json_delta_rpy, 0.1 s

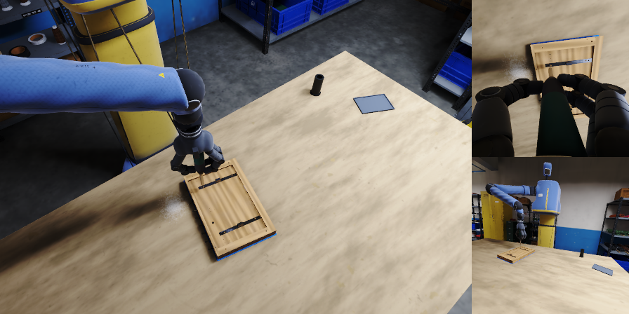R 609 -96 139, 3 2 -100, 39 92 3, 19, tips 0 -21 157, 15 20 159, -15 20 158. Base. Camera 1115 -348 954, -47 37 -80, 61 79 1

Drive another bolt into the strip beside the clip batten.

{"arm": {"position": {"x": -0.4, "y": -0.3, "z": -0.5}, "grip": 0.02}}
